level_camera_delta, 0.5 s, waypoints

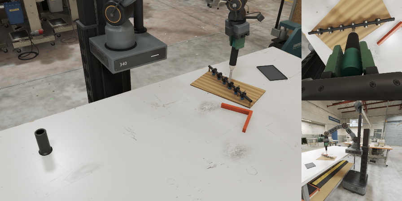R 366 495 1147, 17 98 8, 37 1 -93, 30. Base. Camera 732, 0 57 82, 100 1 0

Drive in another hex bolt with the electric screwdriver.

R500505500500500500470 B500500500
